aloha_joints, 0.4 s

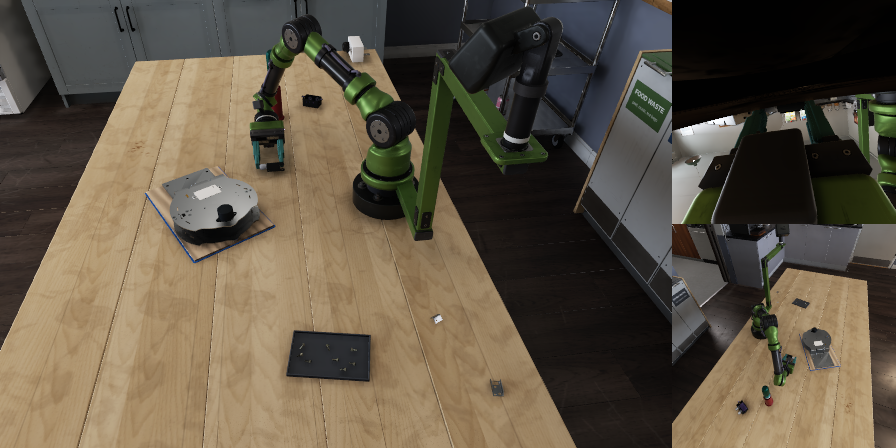R joints 49 58 -5 88 -2 117 -21, 291 -174 26, 0 91 -41, -100 0 0, 55. Camera 250 957 765, -9 -75 -65, -99 13 0
[0.848, 1.014, -0.085, 1.538, -0.034, 2.042, -0.373, 0.58]

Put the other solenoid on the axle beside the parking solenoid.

[0.800, 0.772, -0.156, 1.701, 0.059, 1.981, -0.261, 0.47]
